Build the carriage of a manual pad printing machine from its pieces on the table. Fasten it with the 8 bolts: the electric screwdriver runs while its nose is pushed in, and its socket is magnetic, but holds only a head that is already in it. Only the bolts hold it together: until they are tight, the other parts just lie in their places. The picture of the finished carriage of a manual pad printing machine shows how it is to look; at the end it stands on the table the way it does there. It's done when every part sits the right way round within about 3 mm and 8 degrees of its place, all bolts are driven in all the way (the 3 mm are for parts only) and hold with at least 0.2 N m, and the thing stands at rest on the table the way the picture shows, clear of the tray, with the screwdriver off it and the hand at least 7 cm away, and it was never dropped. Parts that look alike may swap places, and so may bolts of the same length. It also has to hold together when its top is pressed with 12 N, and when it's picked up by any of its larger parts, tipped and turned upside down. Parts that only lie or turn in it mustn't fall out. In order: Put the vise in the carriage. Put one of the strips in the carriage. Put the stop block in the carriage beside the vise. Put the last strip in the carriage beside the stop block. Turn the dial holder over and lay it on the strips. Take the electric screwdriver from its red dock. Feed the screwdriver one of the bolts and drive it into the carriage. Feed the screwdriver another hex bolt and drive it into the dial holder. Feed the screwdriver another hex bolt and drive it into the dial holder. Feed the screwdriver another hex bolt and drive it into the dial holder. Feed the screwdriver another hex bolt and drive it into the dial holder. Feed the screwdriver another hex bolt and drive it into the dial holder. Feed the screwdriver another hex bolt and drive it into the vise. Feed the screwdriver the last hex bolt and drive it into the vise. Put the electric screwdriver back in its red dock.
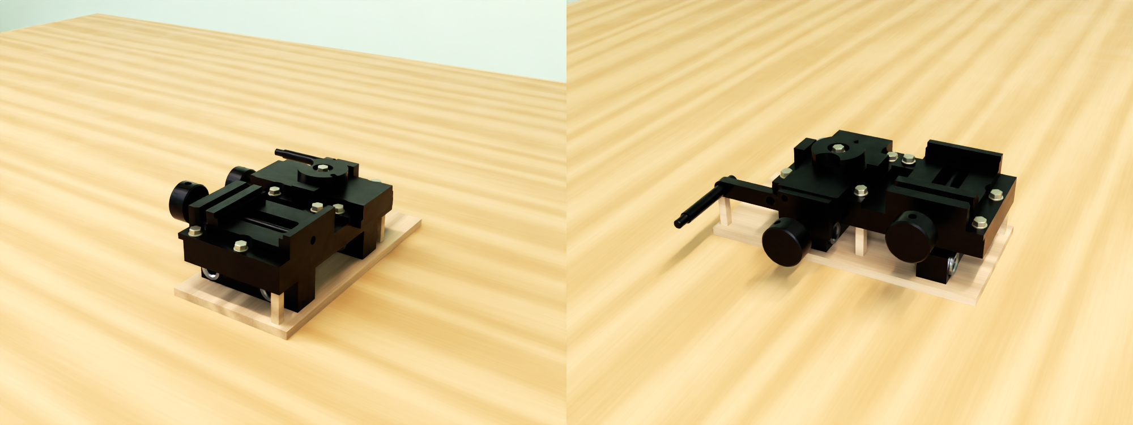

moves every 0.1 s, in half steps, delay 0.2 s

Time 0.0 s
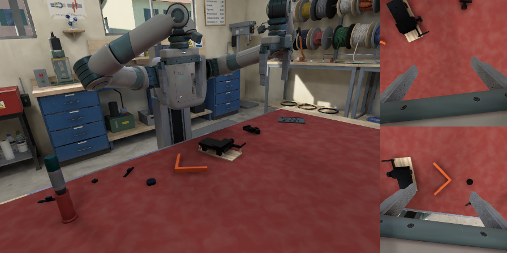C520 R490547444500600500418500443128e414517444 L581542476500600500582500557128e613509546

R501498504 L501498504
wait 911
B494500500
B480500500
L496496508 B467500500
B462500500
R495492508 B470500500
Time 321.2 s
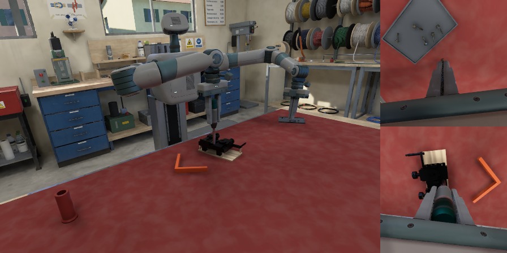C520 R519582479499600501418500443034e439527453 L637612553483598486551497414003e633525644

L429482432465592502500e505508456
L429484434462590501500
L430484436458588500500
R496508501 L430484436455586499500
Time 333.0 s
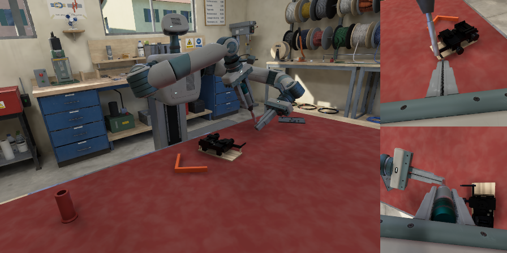C520 R558566482537591518426541447034e453529456 L569597490424555465458500591003e627557599

R497514514
R499512509 L498496501
R499508509
R496504508
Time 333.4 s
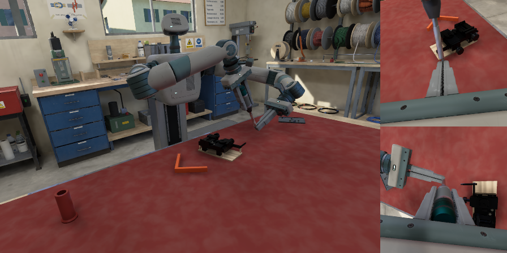C520 R558569485537591518426541447034e453531455 L569597490424555465458500591003e627557599

R496500508
R502498506
R504498501
R506500498
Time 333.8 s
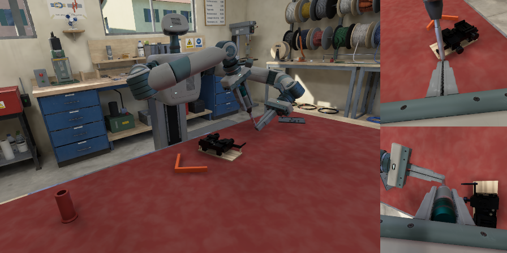C520 R558569485538591518426541447034e453531455 L569598490425556466458500591003e627557599

R501502496
R497502497
R493502498 L496494501
R492504501
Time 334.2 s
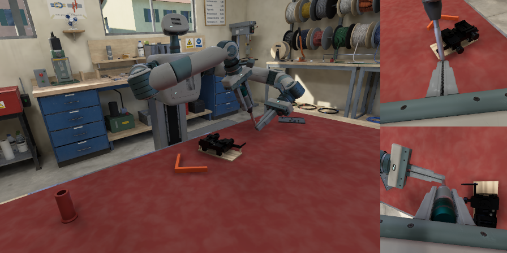C520 R558569485537591519426541447034e453531456 L570598490425556465458500591003e627557599

R493502505
R496502508498502501500
R500500506506520506500
R503498503519548512500
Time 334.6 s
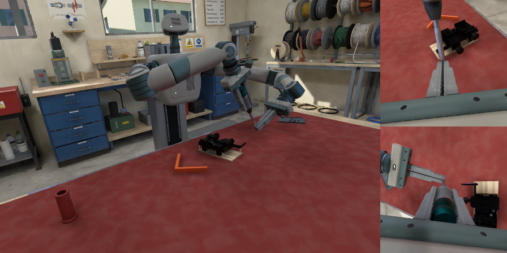C520 R558569485538590519426542447034e452532455 L569598490425556466458500591003e627557599

R504498501531574516500
R501500497539592520500
R499502498543600519500
R496502501544604520500
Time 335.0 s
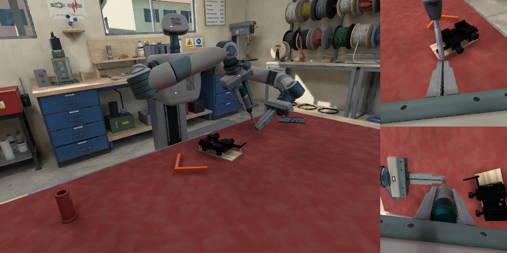C520 R558569485538591518413541474034e453531455 L570597490425556465458500591003e627557599

R497502503542604521500
R499500503540600522500
R501500502531576516500
R501500502519546510500
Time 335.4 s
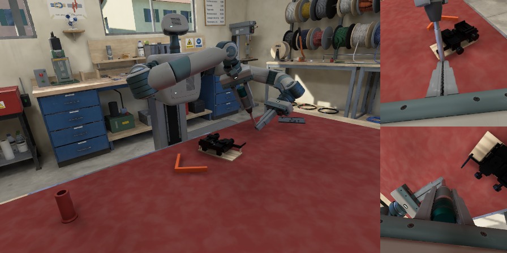C520 R558569485538591518412529537034e452530455 L569597490424556465458500591003e627557599

hold
hold
hold
hold
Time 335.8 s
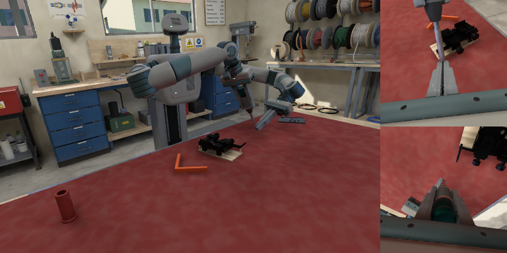C520 R559570485538591518424519562034e453530455 L569597490425556465458500591003e627557599

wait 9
L496496501500500500514
hold
R498496501
R494488500 L506496504
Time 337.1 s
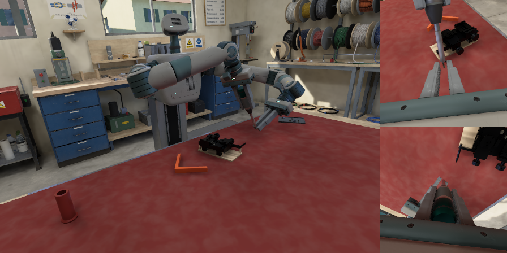C520 R559570485538591518424519563034e453530456 L569597490425556465458500591017e627557599

R490480497 L517488511
R482466496498494501500 L540482528503498497500
R471456496496488501500 L560482549507498491500
R461460499492478503500e487472498 L577492572513496483500
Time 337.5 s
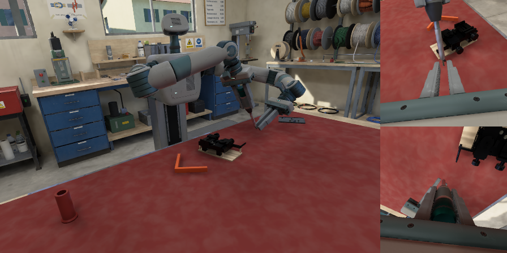C520 R558569485538591518424519562034e453529455 L571596491425556466458500591017e628556599

R459476504489466506500 L582506587519494476500
R458492507486458507500 L584516597522492473500
R460500508486454507500 L585520599524490472500
R460504508486454507500 L588520602526490472500e514456567
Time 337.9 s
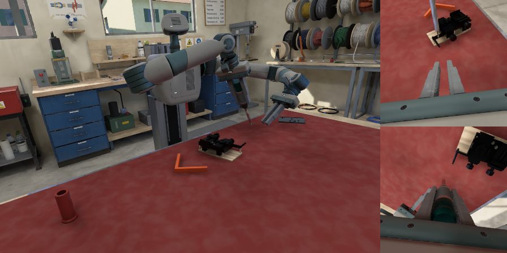C520 R552563485533592519416520550034e450525455 L584595502431565468455497589017e631551608

R460504508486454509500 L588518602525490470500
R460504508484454510500 L588518602523490470500
R460502506484454508500e507488502 L588518602523490470500
R458502507484454508500 L589518604523488470500
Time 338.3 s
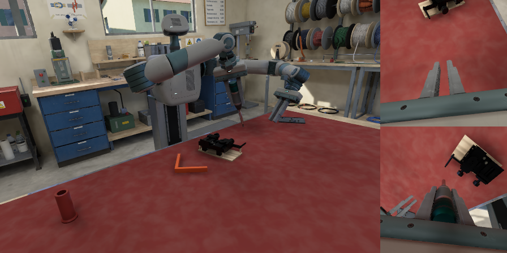C520 R546565486524595519405519524034e451525455 L599599519445580474449493586017e633544621

R458504507486454507500 L589516604523488468500
R458506507486454509500 L587518605523488468500
R460504506486454509500 L588516602521488469505
R462502505486454509500 L588516602521488469500
